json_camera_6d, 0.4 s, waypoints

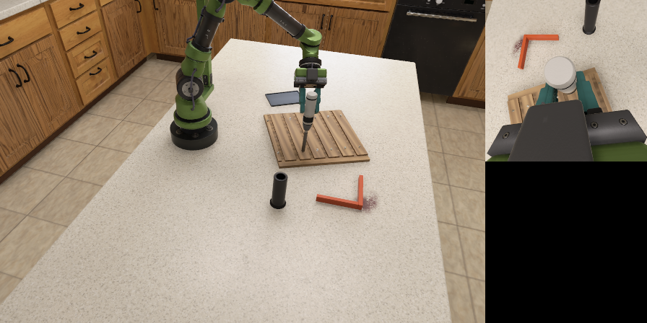R 207 -163 1084, -3 100 -7, -100 -3 2, 33. Camera 772, 1 -75 -66
{"arm": {"position": [0.207, -0.163, 1.084], "rotation": [-0.016, -0.072, -0.997, -0.999, -0.030, 0.018], "gripper": 0.033}}

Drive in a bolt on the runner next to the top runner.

{"arm": {"position": [0.207, -0.159, 1.087], "rotation": [-0.017, -0.072, -0.997, -0.999, -0.030, 0.019], "gripper": 0.023}}
